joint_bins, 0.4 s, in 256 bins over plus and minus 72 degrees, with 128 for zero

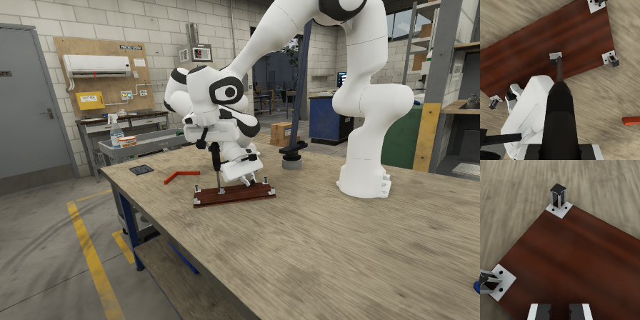R joints 160 -68 -119 151 20 -33 82, 323 26 791, 0 70 -72, 100 0 0, 14. L joints 8 14 33 123 7 49 -112, 452 -21 959, -21 -12 -97, 53 -85 -1, 28. Camera 923 667 1168, -62 -72 -30, -74 67 -7

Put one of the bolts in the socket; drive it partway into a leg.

128 128 128 128 128 128 128 45 127 126 129 129 130 128 127 0
